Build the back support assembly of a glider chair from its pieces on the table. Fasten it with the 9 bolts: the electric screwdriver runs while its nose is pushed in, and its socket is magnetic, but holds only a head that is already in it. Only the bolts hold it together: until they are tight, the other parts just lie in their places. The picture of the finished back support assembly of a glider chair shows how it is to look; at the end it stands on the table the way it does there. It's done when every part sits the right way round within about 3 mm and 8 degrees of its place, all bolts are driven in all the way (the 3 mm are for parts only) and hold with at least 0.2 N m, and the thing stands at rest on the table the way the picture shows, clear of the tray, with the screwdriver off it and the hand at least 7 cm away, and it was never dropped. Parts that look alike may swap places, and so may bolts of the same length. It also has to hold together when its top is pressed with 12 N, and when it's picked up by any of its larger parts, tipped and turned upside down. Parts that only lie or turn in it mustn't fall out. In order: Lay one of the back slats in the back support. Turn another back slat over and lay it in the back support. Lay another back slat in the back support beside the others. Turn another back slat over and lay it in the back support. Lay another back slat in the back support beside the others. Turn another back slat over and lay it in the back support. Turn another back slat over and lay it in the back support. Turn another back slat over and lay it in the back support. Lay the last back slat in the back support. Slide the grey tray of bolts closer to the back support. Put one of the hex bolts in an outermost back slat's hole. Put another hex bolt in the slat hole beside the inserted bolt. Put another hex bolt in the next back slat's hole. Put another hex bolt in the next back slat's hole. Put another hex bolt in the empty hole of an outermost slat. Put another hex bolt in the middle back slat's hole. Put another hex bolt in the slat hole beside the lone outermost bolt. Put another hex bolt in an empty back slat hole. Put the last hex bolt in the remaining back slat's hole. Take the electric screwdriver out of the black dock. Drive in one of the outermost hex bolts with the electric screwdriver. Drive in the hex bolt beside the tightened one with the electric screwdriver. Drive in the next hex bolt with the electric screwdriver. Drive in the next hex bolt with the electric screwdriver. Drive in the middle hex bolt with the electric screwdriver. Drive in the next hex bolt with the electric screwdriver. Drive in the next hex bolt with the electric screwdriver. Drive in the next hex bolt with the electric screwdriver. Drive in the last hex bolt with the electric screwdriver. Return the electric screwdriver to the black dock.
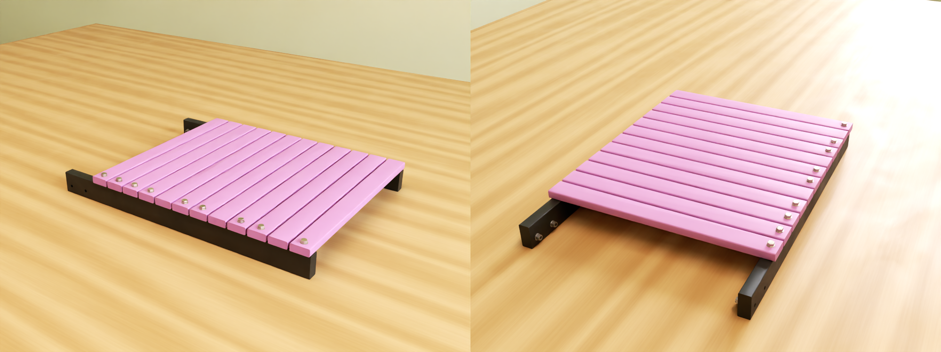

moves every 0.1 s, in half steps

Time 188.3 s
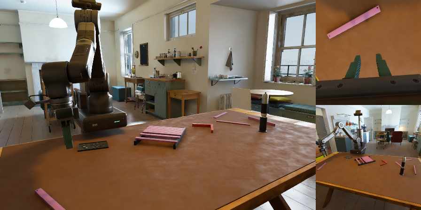C511 R421569417509600499449505586034e420458494

R476526499486442475500
R472528498480440475500
R472530498476440475500
R472532500471442478500
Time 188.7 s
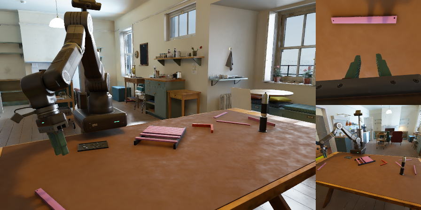C511 R415576416528596495421526555034e411460491

R470530500467442482500
R468528498463444484500
R468530496459446486500
R468534496455450491500
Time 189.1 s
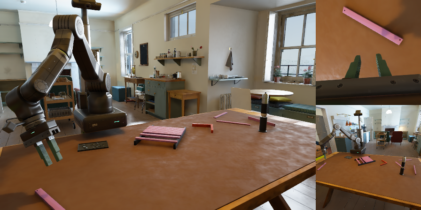C511 R408583415544589485411545509034e401464488

R470536496452452495500
R470536498450454499500
R470536496450456503500
R472536498448458507500
